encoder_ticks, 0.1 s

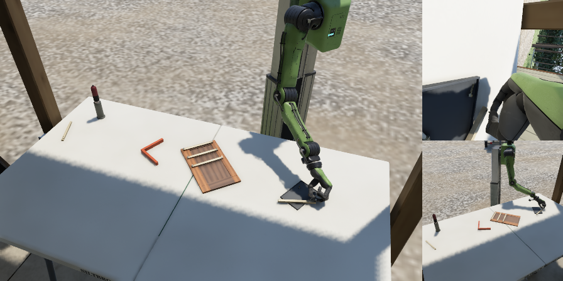R joints 10 15 61 -18 -59, 566 -365 25, 43 -70 -57, 75 62 -20, 0, tips 17 39 106, 19 52 108, 6 44 68, -10 41 61. Torso joints 820. Base. Camera 1225 -1198 1197, -68 35 -65, 47 89 -1
2157,2217,2745,1848,1373,0,17,39,106,19,52,108,6,44,68,-10,41,61,820,0,0,2048

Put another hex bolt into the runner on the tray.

2158,2216,2736,1858,1377,0,18,41,106,19,50,107,6,44,69,-10,41,61,820,0,0,2048
